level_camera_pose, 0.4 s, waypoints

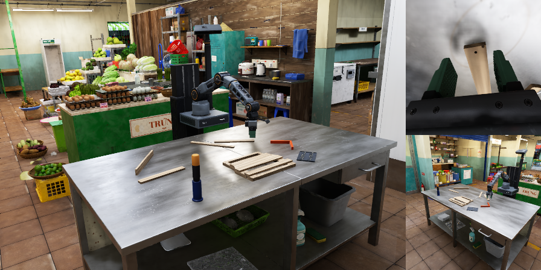R 304 608 2058, -1 100 0, -7 0 -100, 56. Base. Camera 1415, -1 28 96, 100 4 0
R576652764499600500493500400056 B500500500

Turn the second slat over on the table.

R581660763499600500494500400048
